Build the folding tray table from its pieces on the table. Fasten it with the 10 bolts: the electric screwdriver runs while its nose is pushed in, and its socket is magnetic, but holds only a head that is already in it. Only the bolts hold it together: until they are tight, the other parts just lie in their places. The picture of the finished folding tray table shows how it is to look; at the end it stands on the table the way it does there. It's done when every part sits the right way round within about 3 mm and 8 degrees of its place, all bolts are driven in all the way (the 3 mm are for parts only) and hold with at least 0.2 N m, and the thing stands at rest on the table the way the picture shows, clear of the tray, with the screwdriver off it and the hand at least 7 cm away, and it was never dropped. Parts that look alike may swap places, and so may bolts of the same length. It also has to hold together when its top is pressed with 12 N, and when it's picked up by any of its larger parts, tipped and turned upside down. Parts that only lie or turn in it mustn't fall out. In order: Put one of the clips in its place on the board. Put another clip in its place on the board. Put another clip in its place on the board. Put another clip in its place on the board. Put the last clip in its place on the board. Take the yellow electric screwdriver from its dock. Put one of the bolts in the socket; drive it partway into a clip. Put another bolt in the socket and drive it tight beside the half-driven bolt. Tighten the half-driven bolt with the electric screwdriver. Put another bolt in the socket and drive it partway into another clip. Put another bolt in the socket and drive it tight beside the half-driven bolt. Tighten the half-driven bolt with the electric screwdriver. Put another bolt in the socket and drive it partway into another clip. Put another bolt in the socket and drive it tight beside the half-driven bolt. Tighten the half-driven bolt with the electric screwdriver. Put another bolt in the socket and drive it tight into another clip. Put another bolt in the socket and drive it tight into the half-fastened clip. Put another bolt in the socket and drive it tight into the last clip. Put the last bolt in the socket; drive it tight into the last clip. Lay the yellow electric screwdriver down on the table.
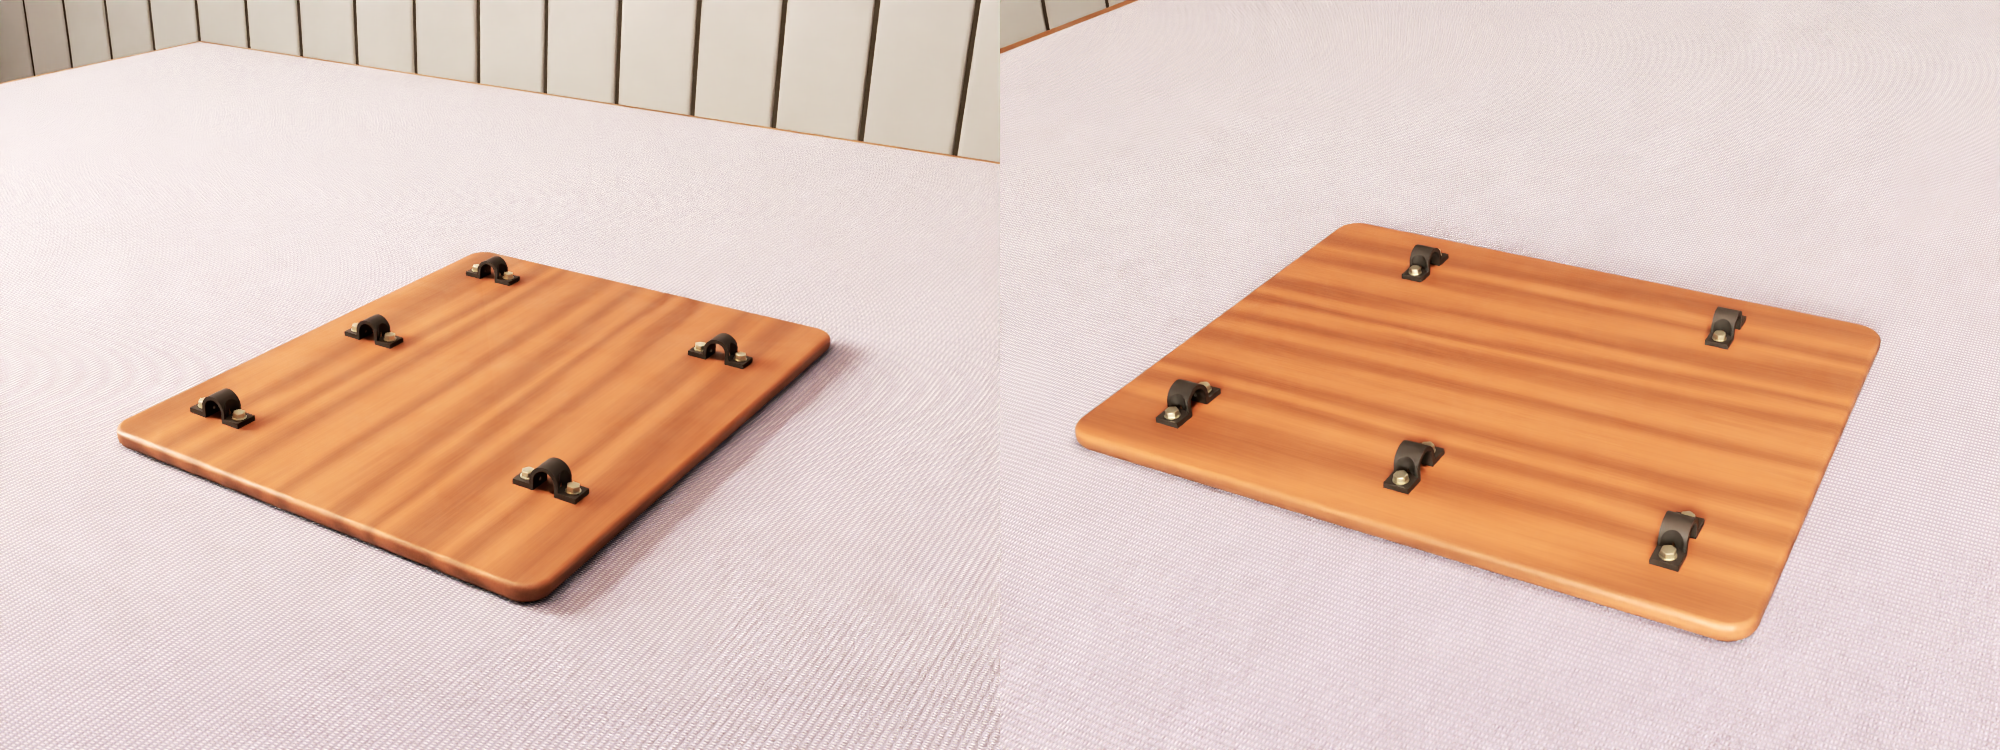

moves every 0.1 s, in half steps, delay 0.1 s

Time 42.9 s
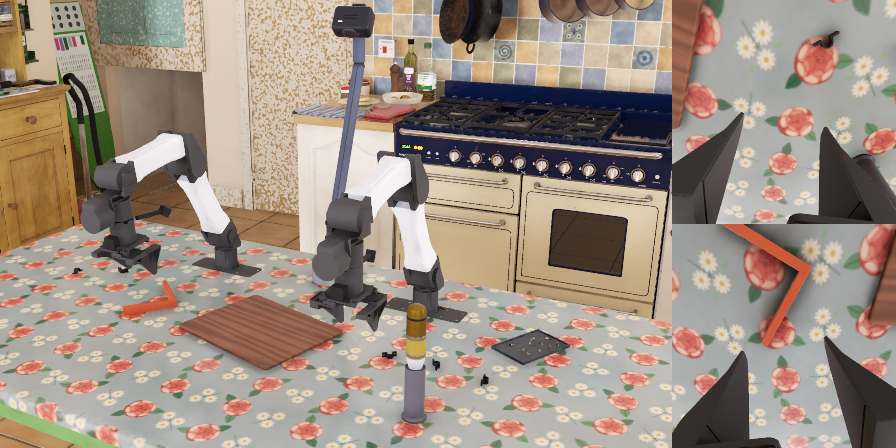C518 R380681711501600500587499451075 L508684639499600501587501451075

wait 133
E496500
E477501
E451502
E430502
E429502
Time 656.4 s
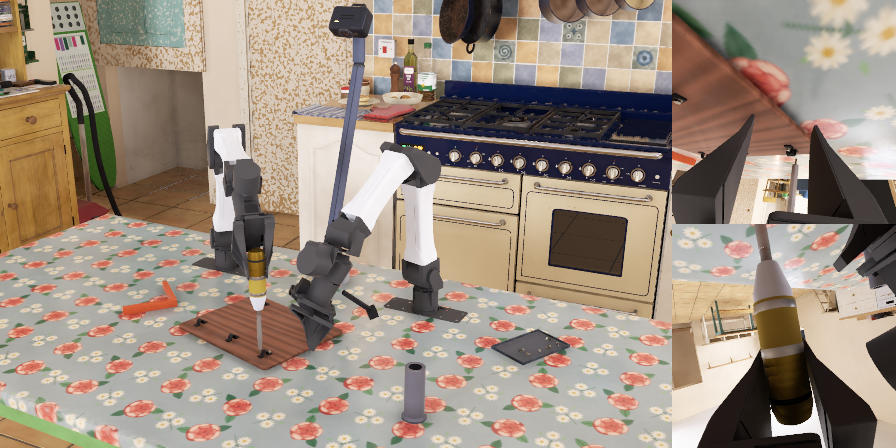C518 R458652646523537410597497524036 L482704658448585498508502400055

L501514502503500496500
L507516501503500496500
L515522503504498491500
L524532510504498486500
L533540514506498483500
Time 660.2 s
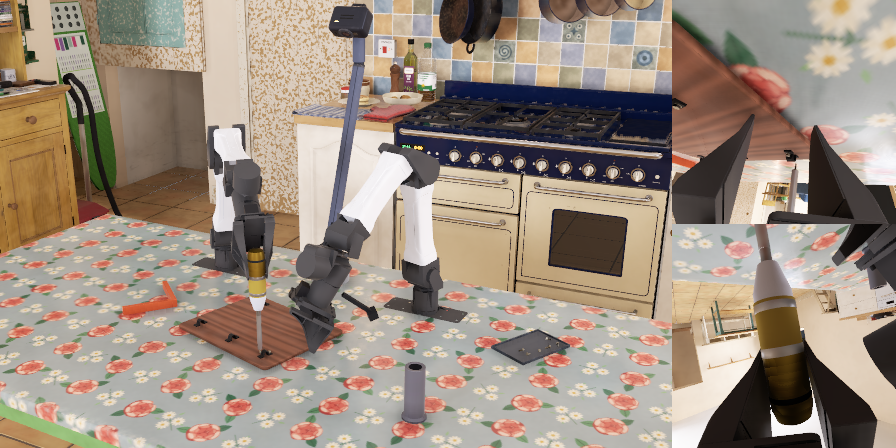C518 R458652646523537410597497524036 L482705658449586498508502400055

hold
hold
hold
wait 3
R500430484
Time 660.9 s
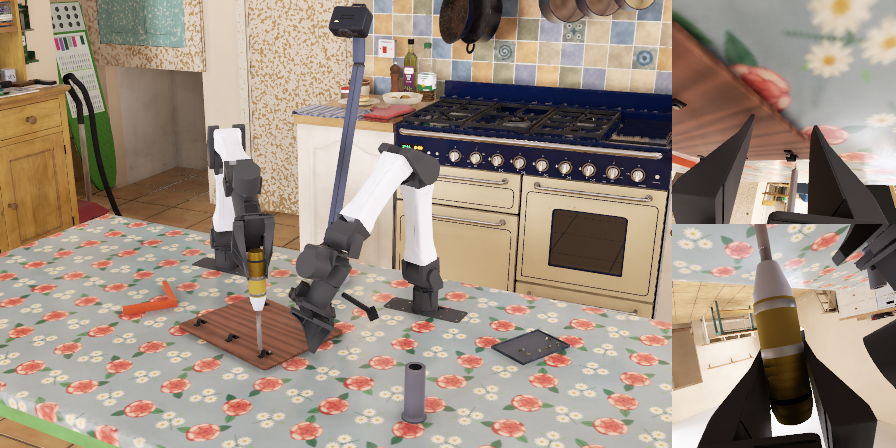C518 R458652646523537410597497524036 L482705658449586498508502400055

R501428486475502493500
R499424487477502492500
R500422488
R503422489477500492500
hold
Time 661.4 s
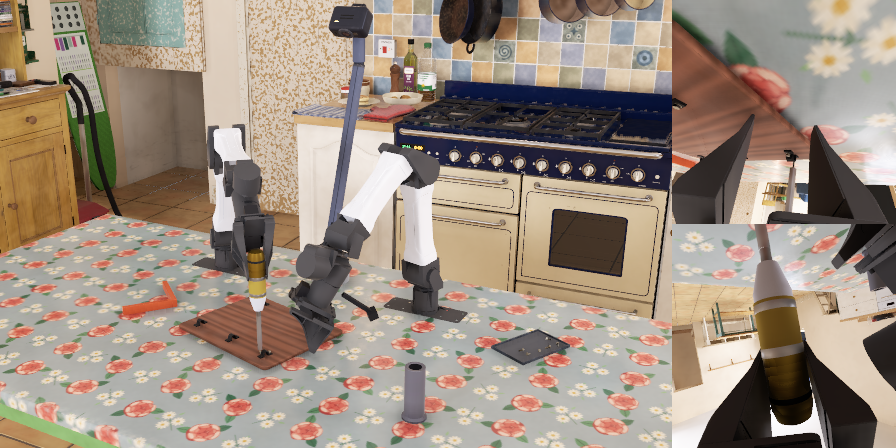C518 R459652646523539411597496524036 L482705658449586498508502400055

hold
hold
hold
hold
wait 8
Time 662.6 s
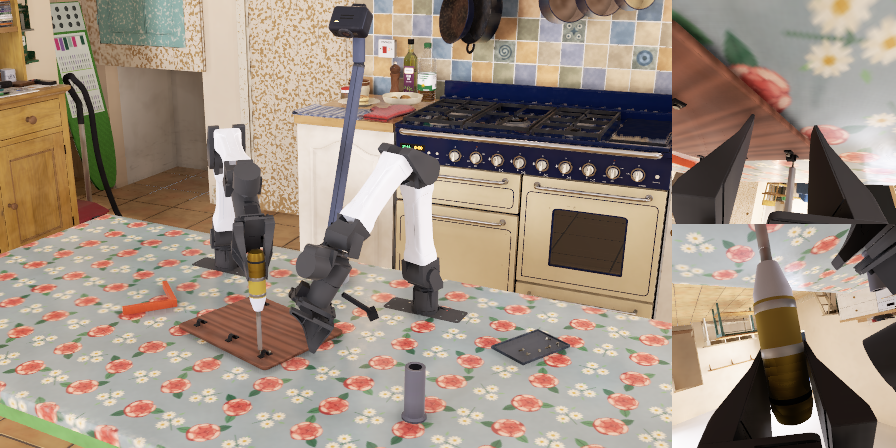C518 R458652646523539411597496524036 L482705658449586498508502400055

hold
hold
hold
hold
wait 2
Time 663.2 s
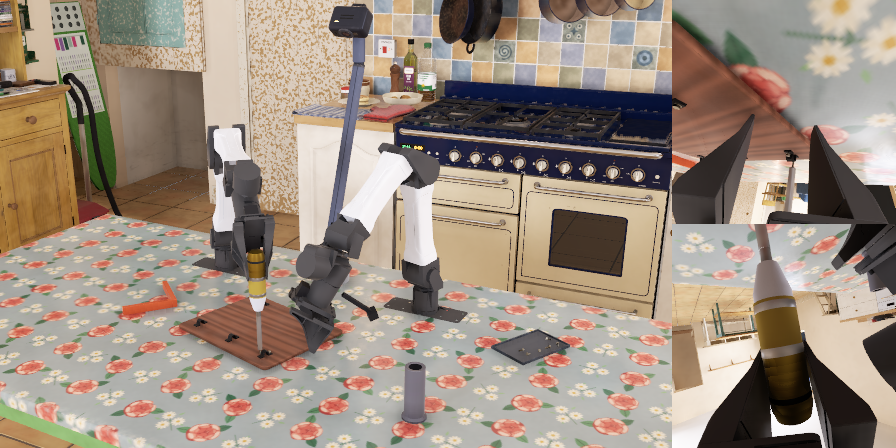C518 R458652646523539411597496524036 L482705658449586498508502400055

hold
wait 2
R505416484
R505416481474502490500
R503416477
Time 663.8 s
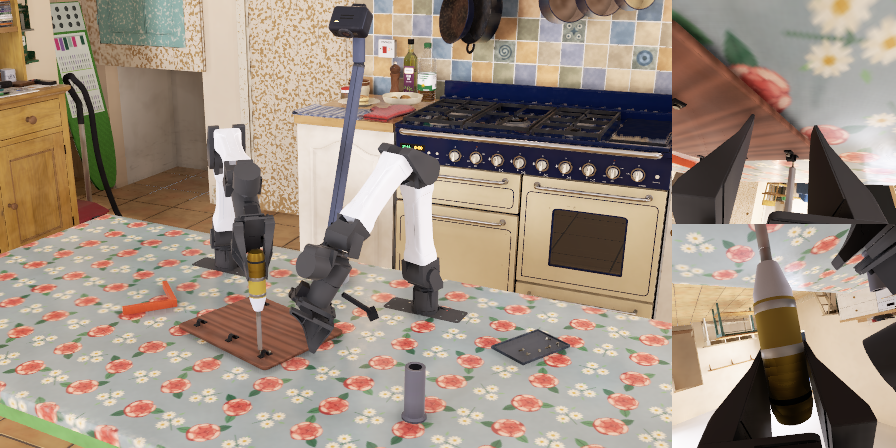C518 R459652647523539411597496524036 L482705658449586498508502400055

R504416475
hold
hold
R505422476474500491500
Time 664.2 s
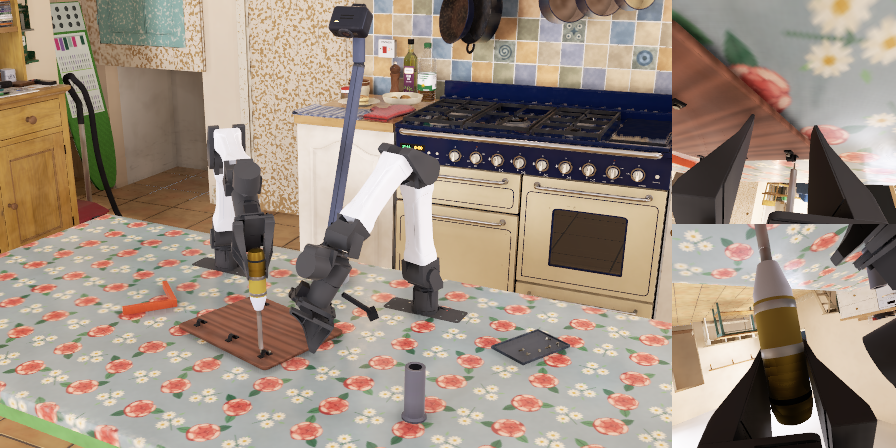C518 R459652646523538411597496523036 L482705658449586498508502400055

hold
hold
R506420478
hold
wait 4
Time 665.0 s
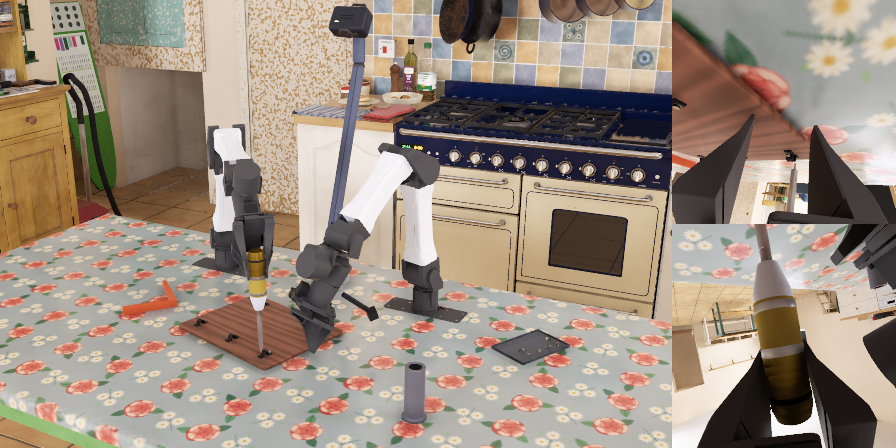C518 R459652646523538411597496524036 L482705658449586498508502400055

hold
hold
hold
hold
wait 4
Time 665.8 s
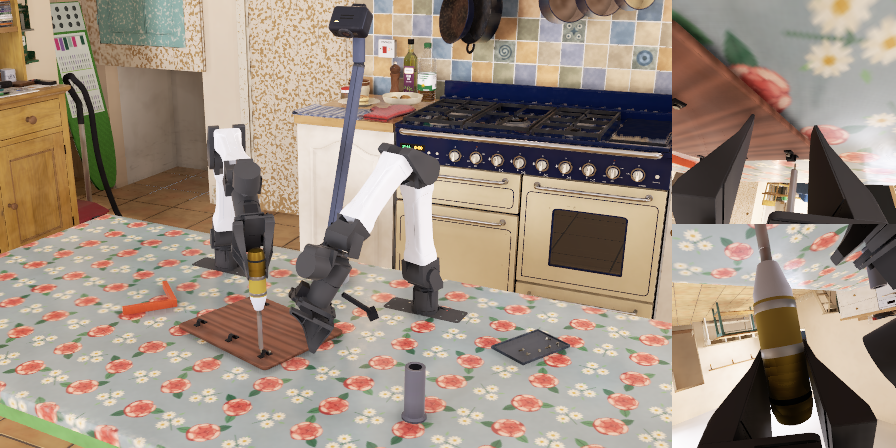C518 R459652646523538411597496524036 L482705658449586498508502400055

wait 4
R505424481
R504426482475500493500
R501428486
R502432487
R504436486476500495500
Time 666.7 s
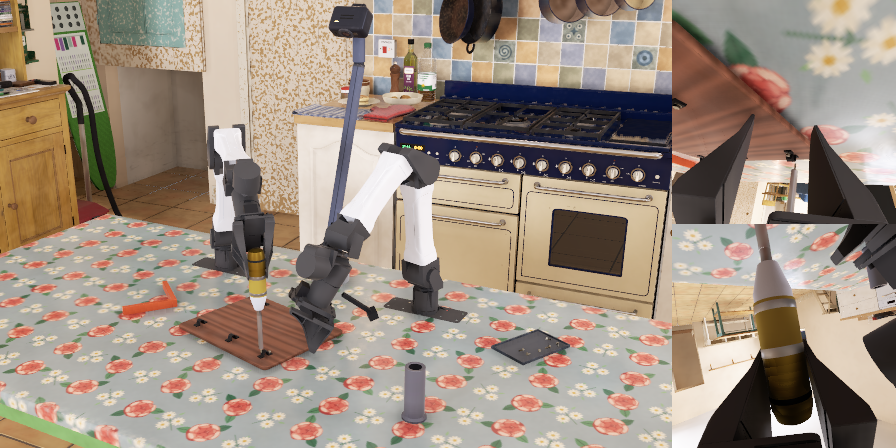C518 R458652646523538410597496523036 L482705658449586498508502400055

R504436482478500494500
R502434478
R506436478
R506438478
R503442477478500494500
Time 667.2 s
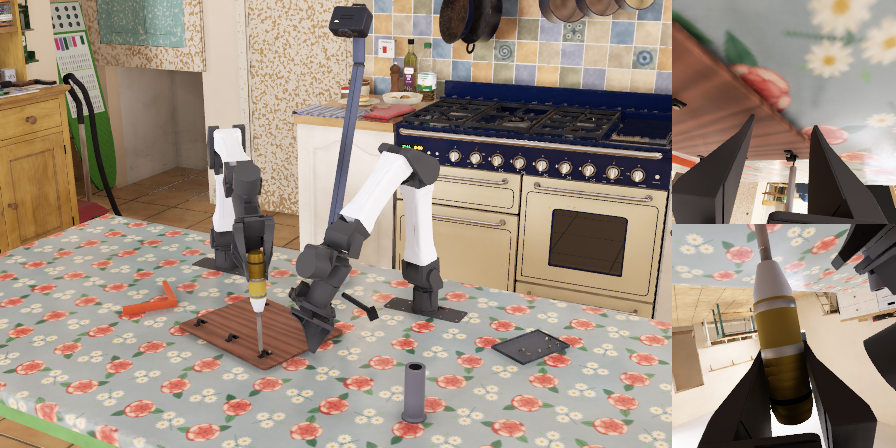C518 R459653646523539411597496524036 L482705658449586498508502400055

R502444476
R507446475
R505444476478500494500
R505442476478500494500
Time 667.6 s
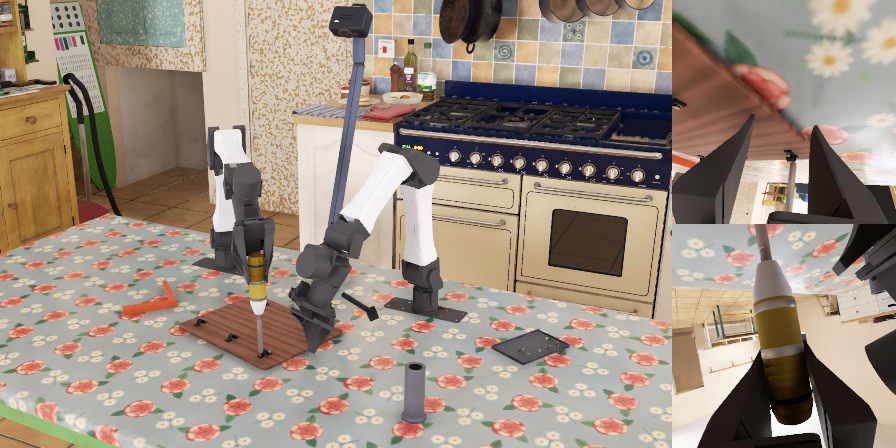C518 R459654646523539411597496524036 L482705658449586498508502400055

R505446476
R504448475
R505450476481500495500
hold
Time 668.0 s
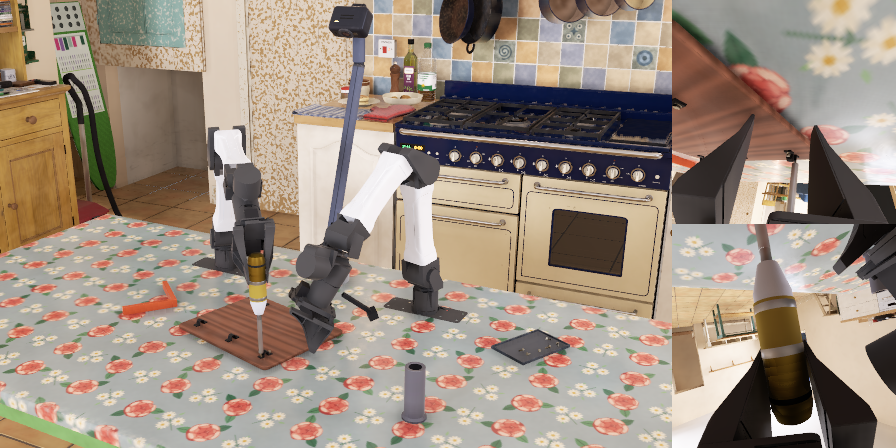C518 R459654645523539411597496523036 L482705658449586498508502400055

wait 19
R504446479481500495500
R503418485473500492500
R500386491467500491500
R499384494
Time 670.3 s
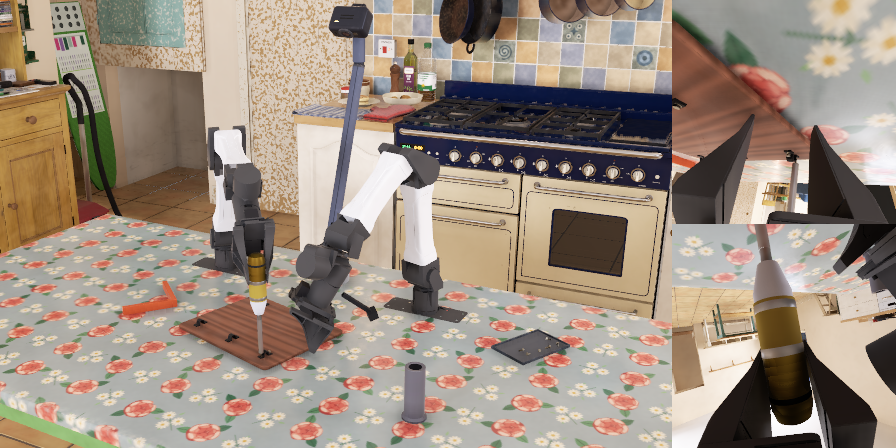C518 R459653645523538411597496524036 L482705658449586498508502400055

R499394498473500492500
hold
hold
R501388493
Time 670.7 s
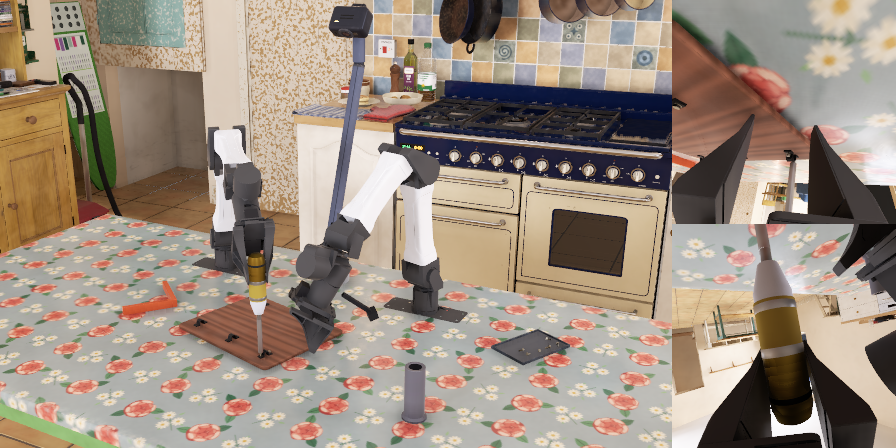C518 R459654646523540411597496523036 L482705658449586498508502400055

hold
hold
hold
R500500500500500500500 L500500500500500500500
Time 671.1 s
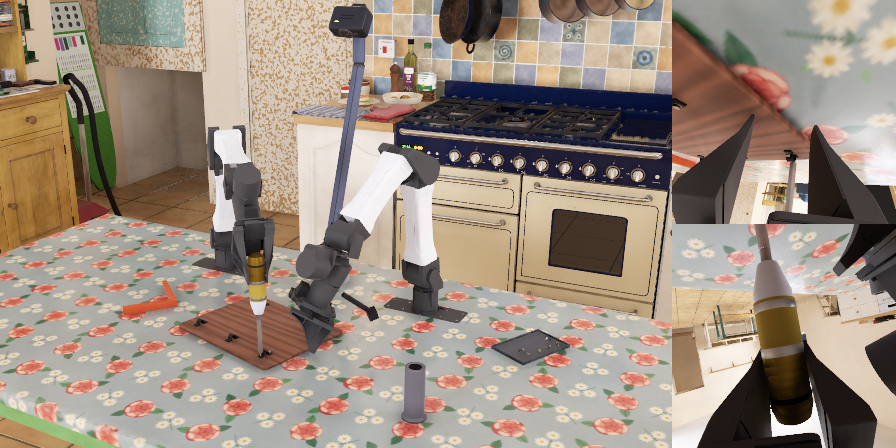C518 R459654646523540411597496523036 L482705658449586498508502400055

hold
hold
hold
hold
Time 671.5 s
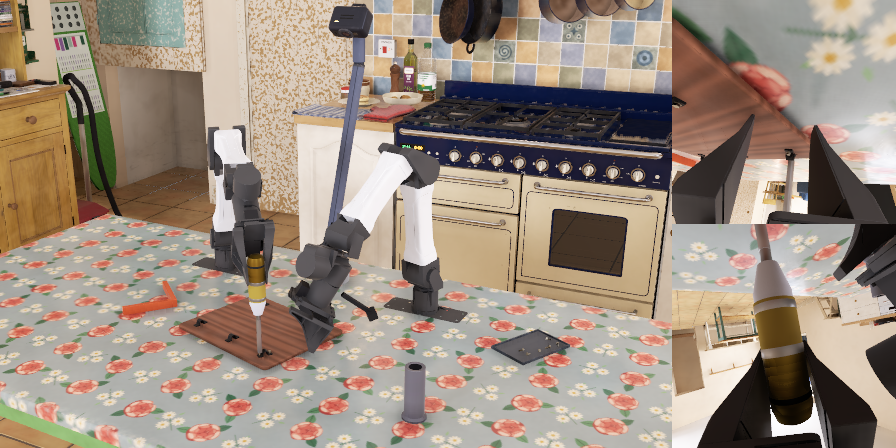C518 R458655646523541412597496523036 L481704658448585499507503400055

hold
hold
hold
hold
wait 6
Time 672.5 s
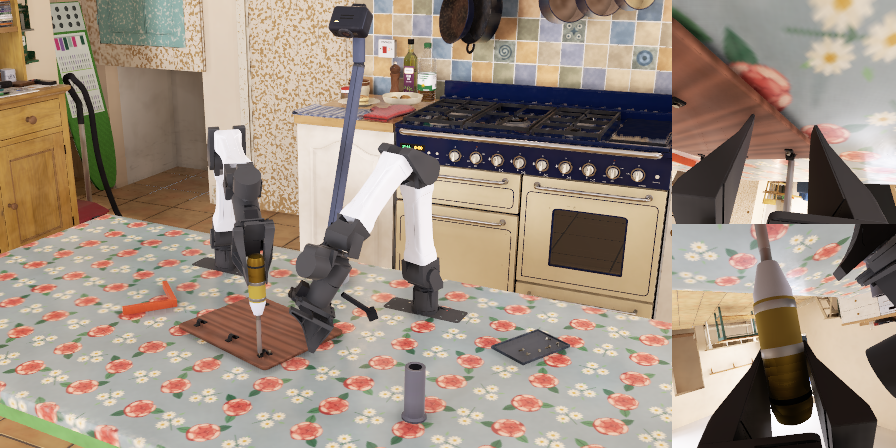C518 R458655646523541412597496523036 L482704658448585498507503400055

hold
hold
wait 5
R500486496
R500446496484500495500
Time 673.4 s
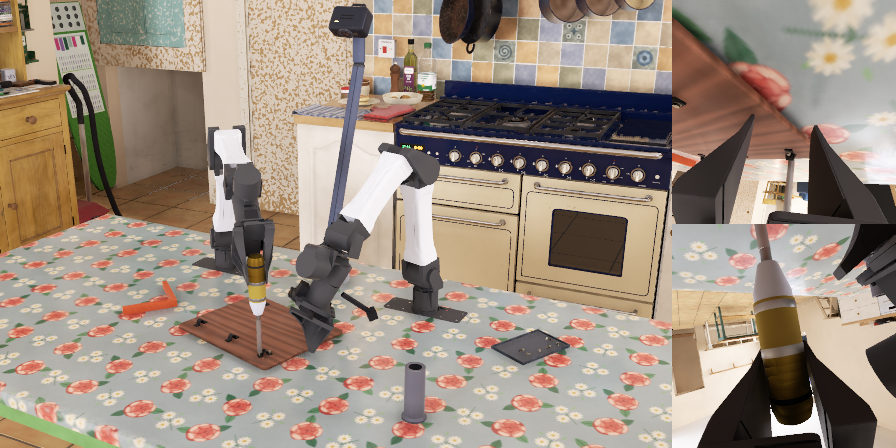C518 R458655646523541412597496523036 L482704658448585498507503400055

R499388494467500491500
R500366491461502488500
R502368492462502485500
R501378493
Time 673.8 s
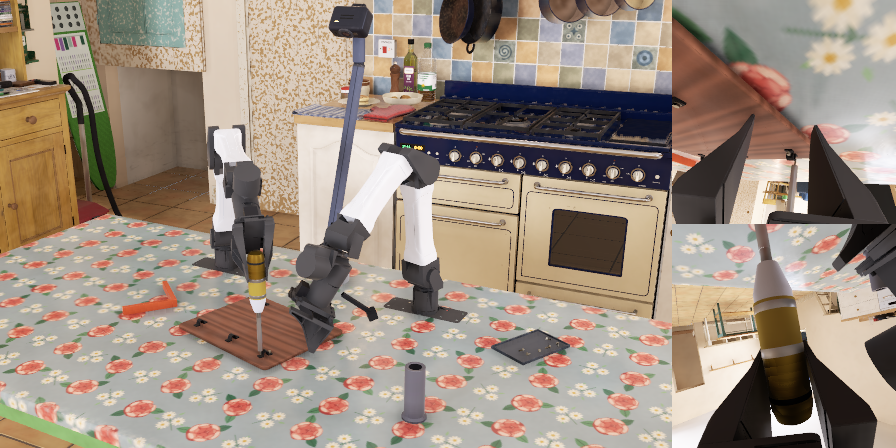C518 R458652646523538410597496523036 L482704658448585498507503400055

hold
hold
R502382492
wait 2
R500500500500500500500 L500500500500500500500
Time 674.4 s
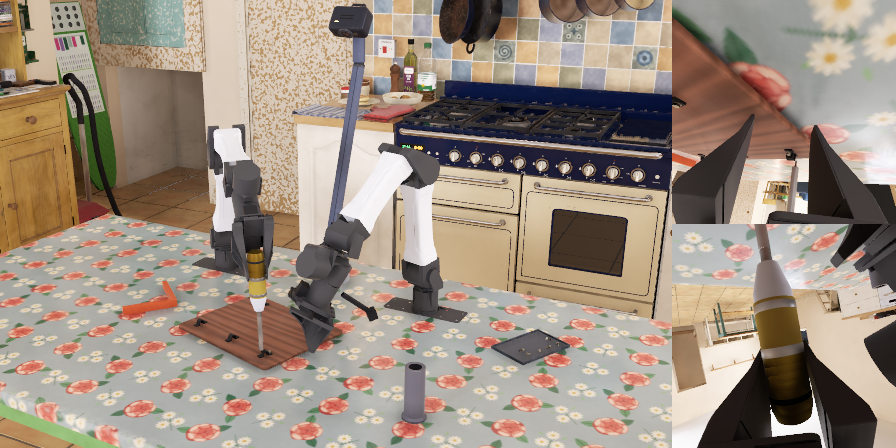C518 R459652646523538410597495523036 L482704658448585498507503400055

hold
hold
hold
hold
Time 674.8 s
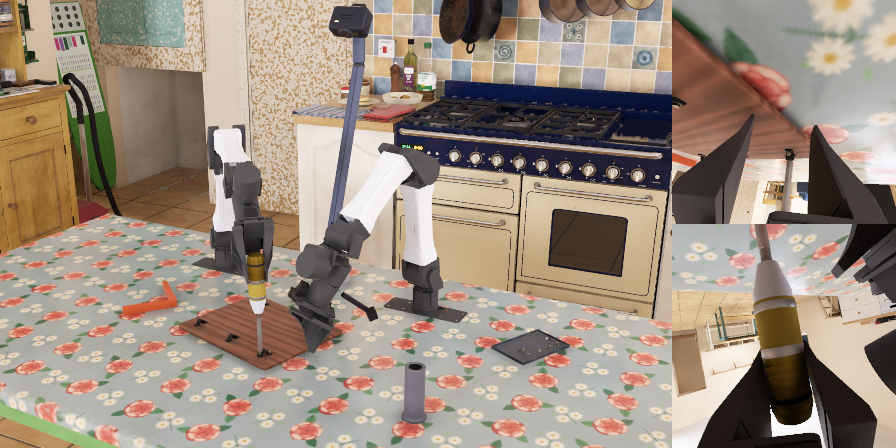C518 R458655647523541412597495523036 L481704658448585499507503400055

hold
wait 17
R501468493489500497500
R498440497484500495500
R497418499478502494500
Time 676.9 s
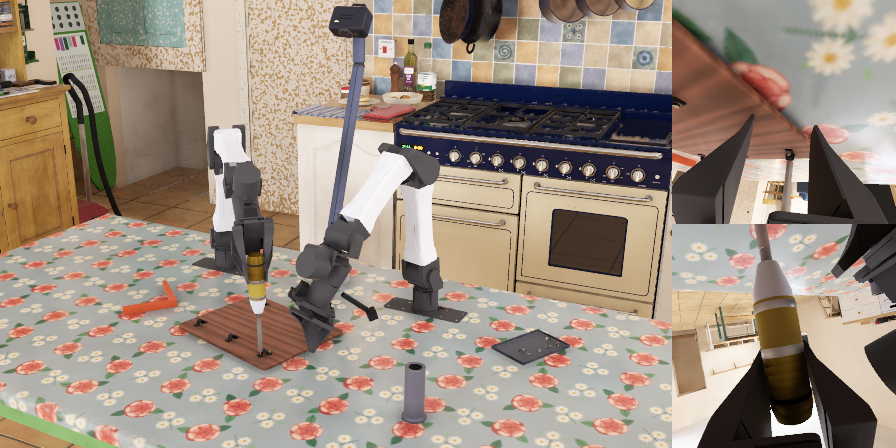C518 R458654647523541412597495523036 L481704658448585499507503400055

R499412498475502493500
R500408496474502491500
R499408494474502490500
hold
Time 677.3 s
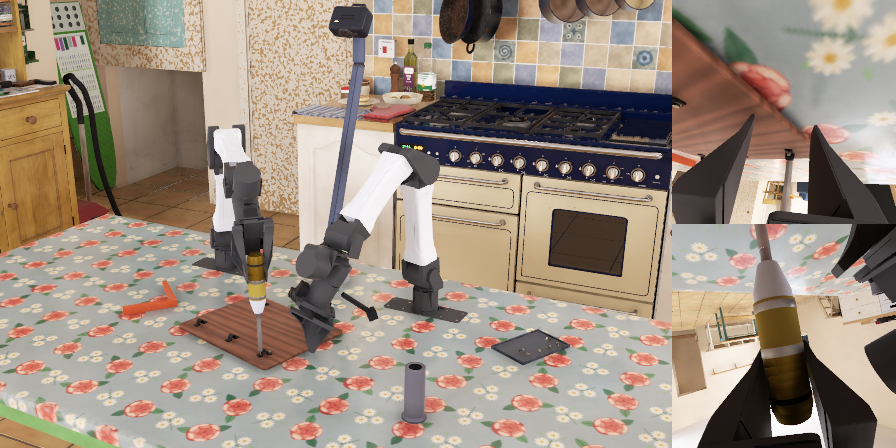C518 R458654647523541411597495522036 L481704658448585499507503400055

hold
hold
hold
hold
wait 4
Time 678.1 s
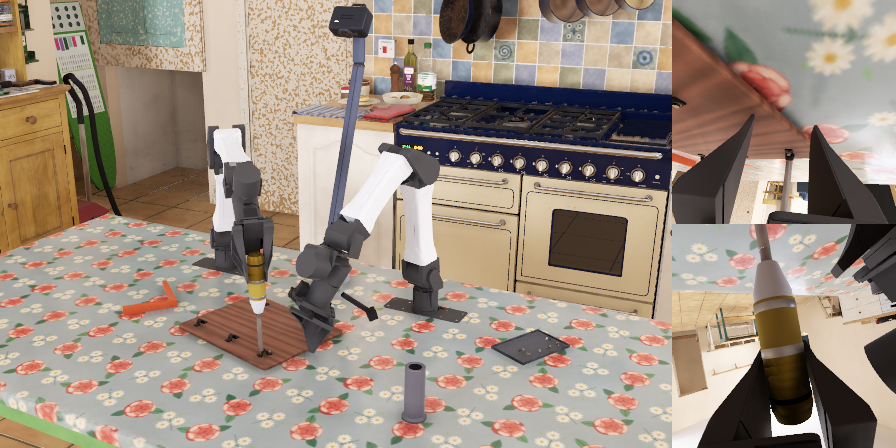C518 R458654647522541411597494522036 L481704658448585499507503400055

hold
hold
hold
hold
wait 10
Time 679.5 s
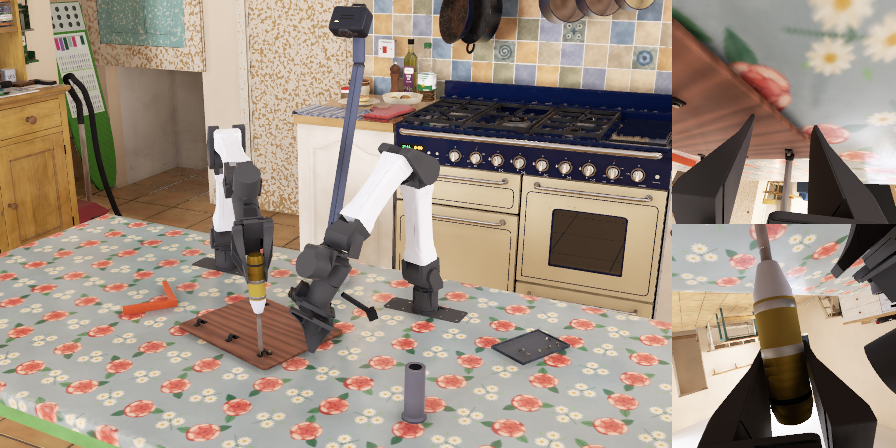C518 R458654647522541411597494522036 L481704658448585499507503400055

R498410497475500493500
R497414499
R499410498472500495500
R501404493469500494500
R498404488
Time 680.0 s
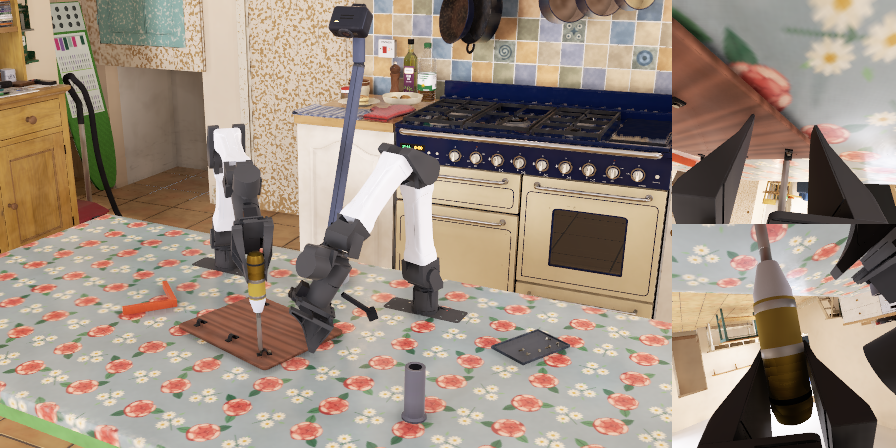C518 R458654648523541412597495523036 L481704658448585499507503400055

R499404487
hold
hold
hold
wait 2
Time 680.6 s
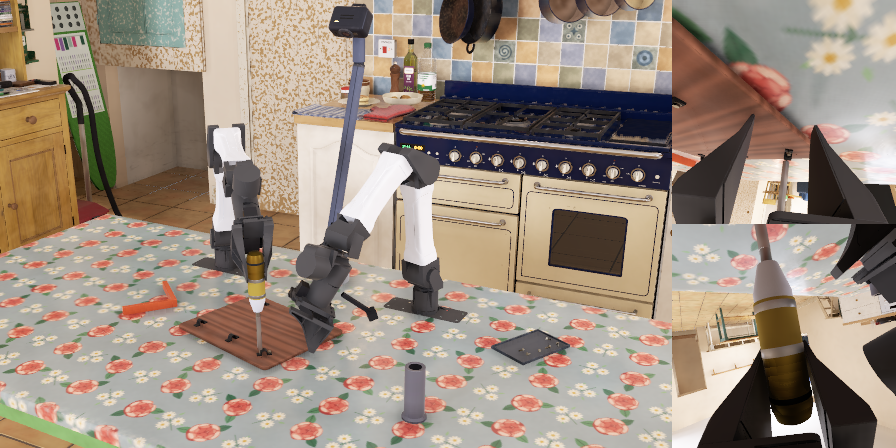C518 R458654648522541412597495522036 L481704658448585499507503400055

hold
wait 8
R502406487
R504410486469502494500
R505416481470502496500
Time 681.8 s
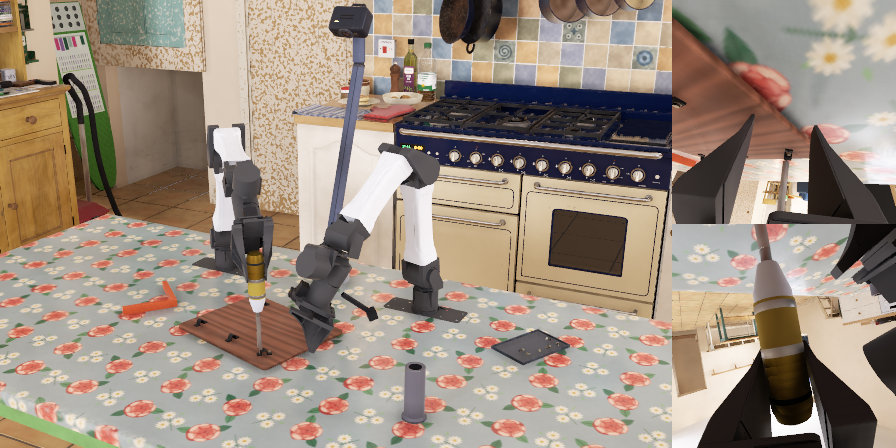C518 R458654648522541412597495523036 L481704658448585499507503400055

R509422479473502497500
R515426478
R516424475
R513424474472498495500
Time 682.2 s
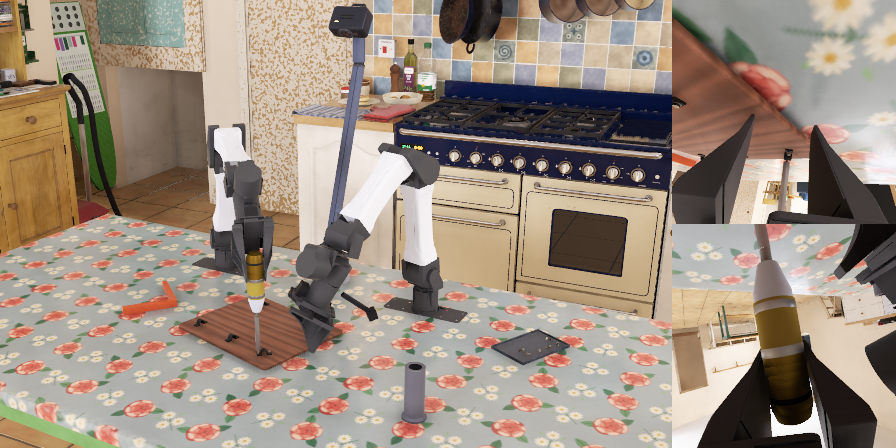C518 R458654648521541411598497521036 L481704658448585499507503400055

hold
R511426475
hold
hold
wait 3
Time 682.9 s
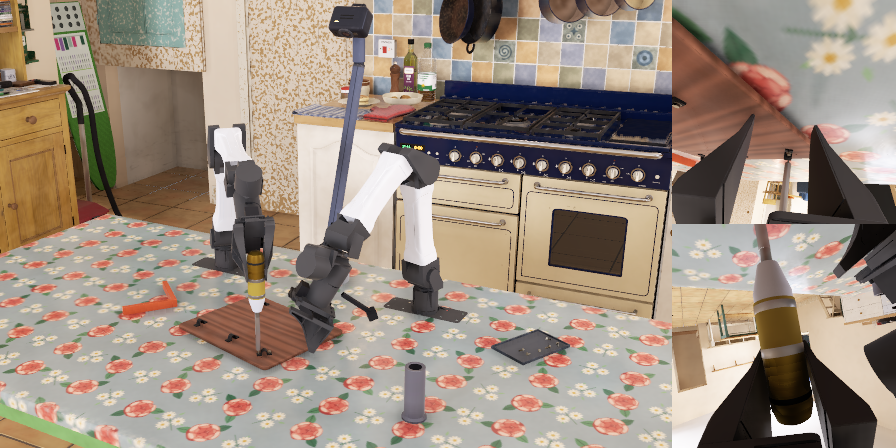C518 R459654648521540411598497522036 L481704658448585499507503400055

hold
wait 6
R511426475
hold
R513424474473500492500
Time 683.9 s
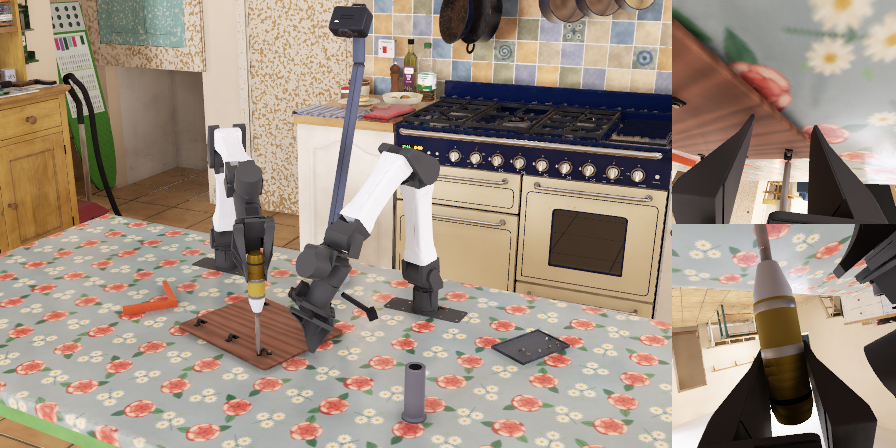C518 R459654648521540411598497522036 L481704658448585499507503400055

R515420473472500491500
R517418472473500488500
R517416472
R518414474471500489500
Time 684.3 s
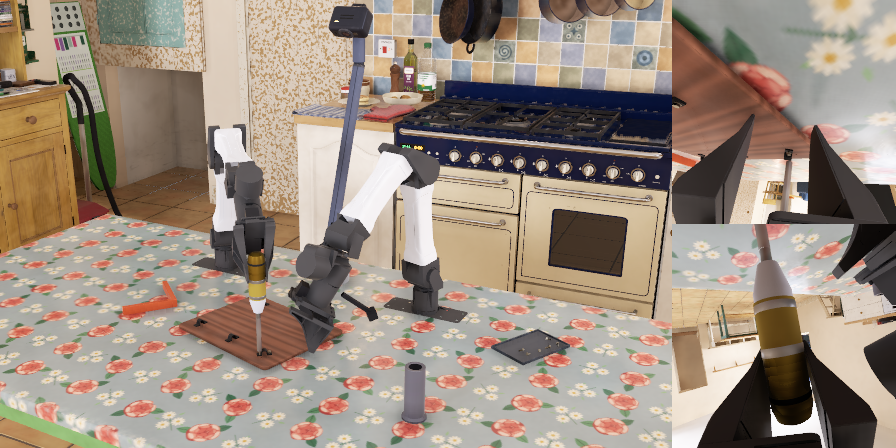C518 R459654647521540411598496522036 L481704658448585499507503400055

R516414475
hold
hold
hold
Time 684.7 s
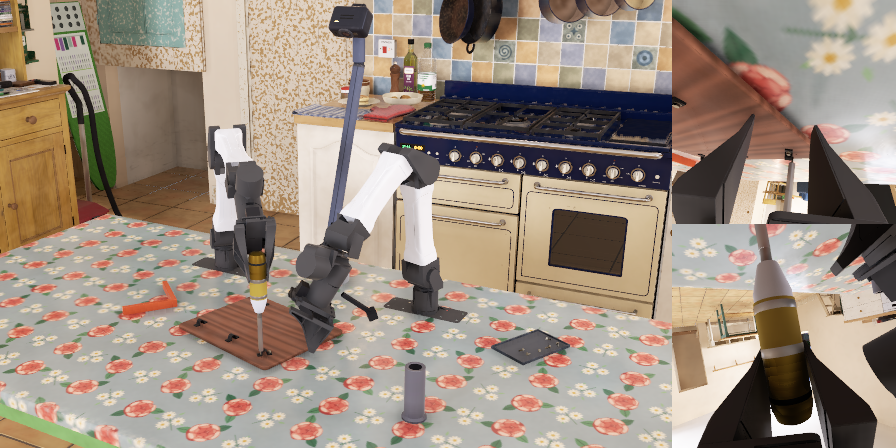C518 R460654647522539411598496522036 L481704658448585499507503400055

hold
hold
hold
hold
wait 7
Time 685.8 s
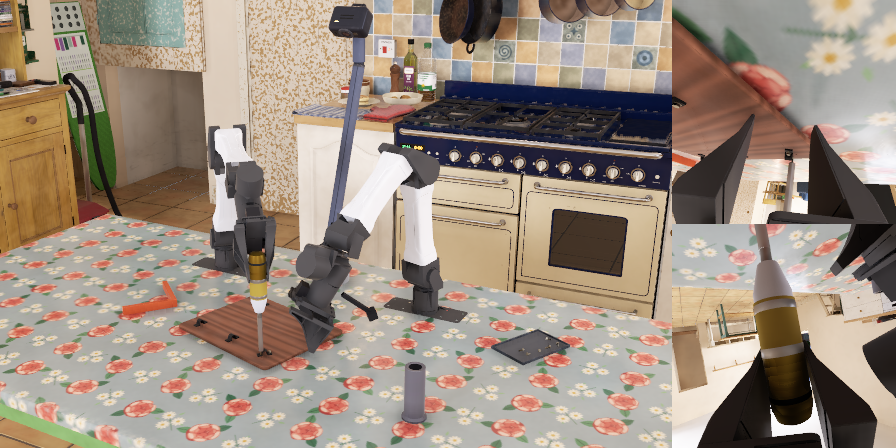C518 R460654647522539411598496522036 L481704658448585499507503400055

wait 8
R512416480
R511414482
R510412485
R509414488474500490500
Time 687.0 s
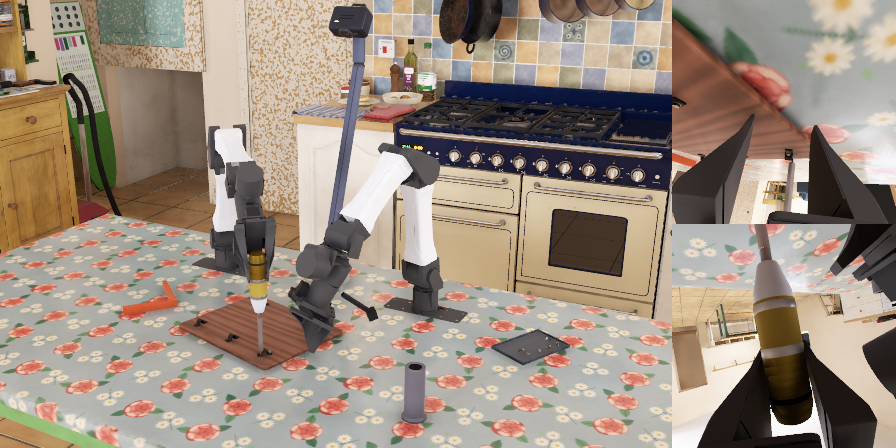C518 R460653647522539411598496522036 L481704658448585499507503400055

R510426485476500490500
R513438481477500492500
R512444480480500493500
R512446480
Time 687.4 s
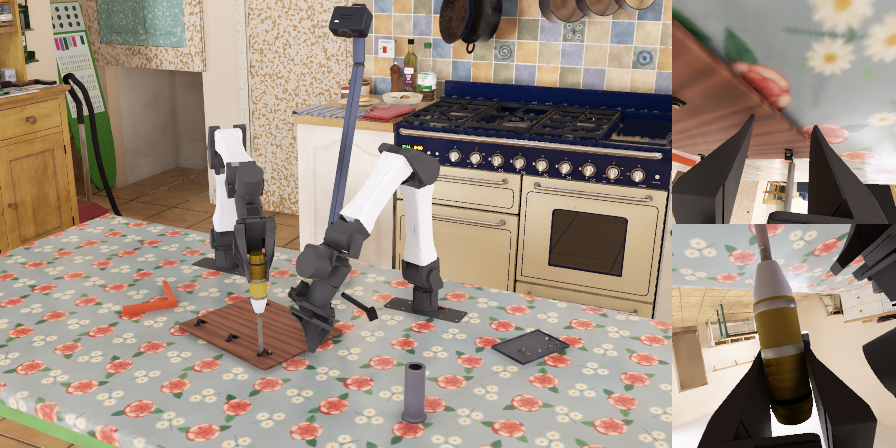C518 R460654647522540411598496522036 L481704658448585499507503400055

R513448479
R512450477480500493500
R512450477
R513454479483500494500
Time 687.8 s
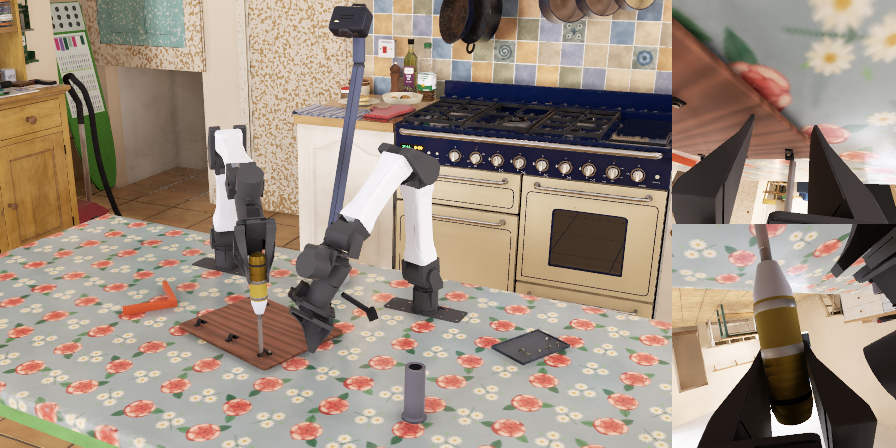C518 R460654646521540411598496522036 L481704658448585499507503400055

R512456480
R512460480
hold
hold
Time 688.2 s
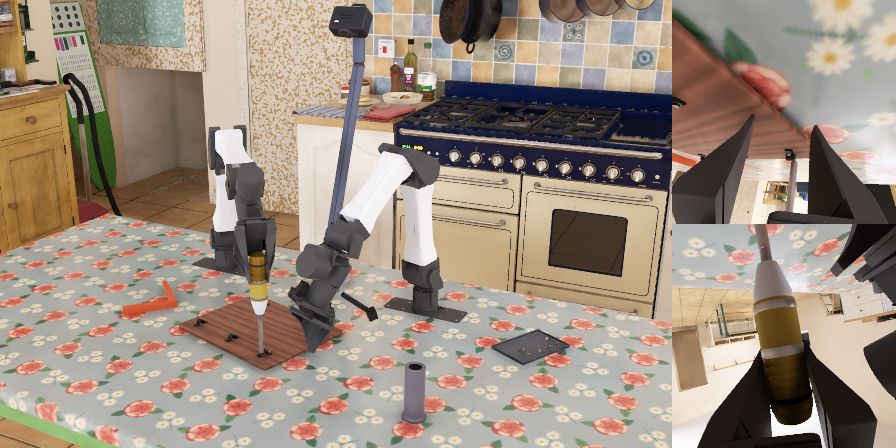C518 R460654646522539411598496522036 L481704658448585499507503400055

hold
hold
hold
hold
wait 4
